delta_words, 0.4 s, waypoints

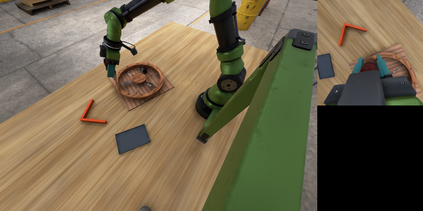R -236 366 440, -39 91 -13, -35 -1 94, 39. Camera 534, 0 83 55, 100 0 0

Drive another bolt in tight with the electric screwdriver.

R right 3 up 25 near 2 tipaway 0 close 10
